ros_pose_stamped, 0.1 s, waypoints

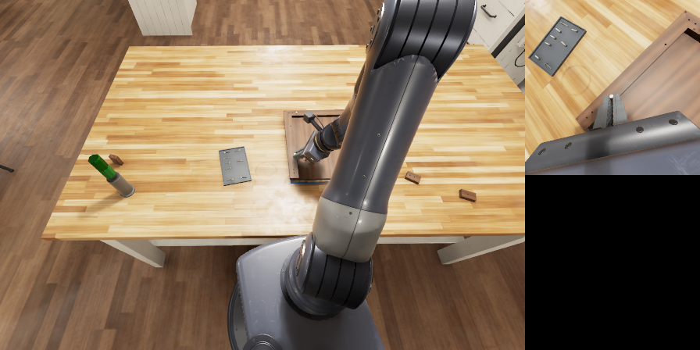R 451 -84 809, 35 39 -85, 76 -65 1, 6. Base. Camera 7 138 1481, 50 -11 -86, -22 -98 0
pose: {position: {x: 0.4514, y: -0.0842, z: 0.8094}, orientation: {x: -0.875, y: -0.403, z: -0.248, w: 0.107}}
gripper: {position: 0.0060}
base: {forward: 0.0000, left: 0.0000, turn_left: 0.000}

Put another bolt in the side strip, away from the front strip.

pose: {position: {x: 0.4514, y: -0.0850, z: 0.8049}, orientation: {x: -0.877, y: -0.398, z: -0.245, w: 0.108}}
gripper: {position: 0.0000}
base: {forward: 0.0002, left: 0.0008, turn_left: 0.000}
